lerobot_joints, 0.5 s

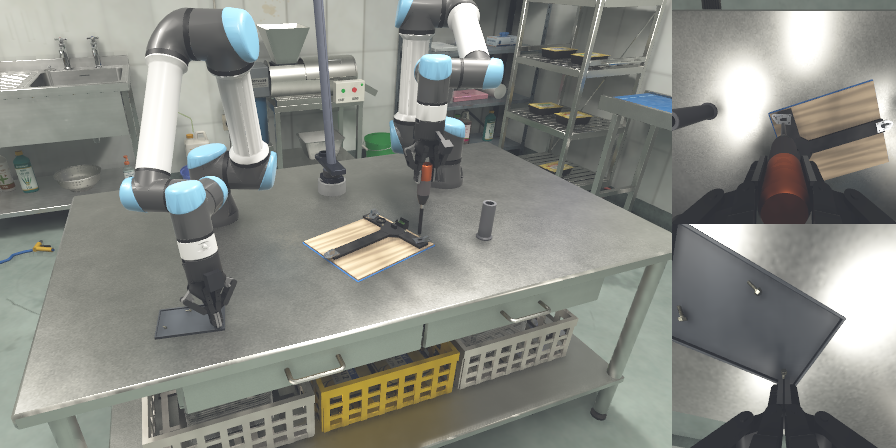R joints -25 20 122 150 81 -44, 605 -488 36, 19 7 -98, -34 94 0, 0. L joints 24 0 109 110 90 24, 439 107 221, 1 0 -100, 0 -100 0, 35. Camera 1451 -522 700, -82 31 -48, 35 94 0
{"right_j1.pos": -25.0, "right_j2.pos": 19.8, "right_j3.pos": 121.5, "right_j4.pos": 149.7, "right_j5.pos": 81.4, "right_j6.pos": -44.0, "right_grip.pos": 0, "left_j1.pos": 23.7, "left_j2.pos": -0.3, "left_j3.pos": 109.5, "left_j4.pos": 110.2, "left_j5.pos": 89.9, "left_j6.pos": 23.6, "left_grip.pos": 41}

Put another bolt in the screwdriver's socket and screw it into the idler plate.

{"right_j1.pos": -26.0, "right_j2.pos": 19.0, "right_j3.pos": 123.2, "right_j4.pos": 150.5, "right_j5.pos": 81.3, "right_j6.pos": -45.0, "right_grip.pos": 0, "left_j1.pos": 23.8, "left_j2.pos": -0.2, "left_j3.pos": 110.1, "left_j4.pos": 111.1, "left_j5.pos": 90.0, "left_j6.pos": 23.6, "left_grip.pos": 0}
